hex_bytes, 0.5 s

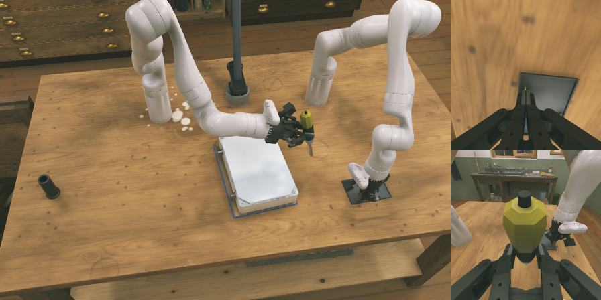R 245 888 765, 92 35 19, 21 -2 -98, 32. L 465 1099 659, 3 100 1, -29 0 96, 0. Camera 1131, 0 79 61, 100 0 0

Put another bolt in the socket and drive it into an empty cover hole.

7C67D083B8018207FCFFA7FF801800800800800FFF
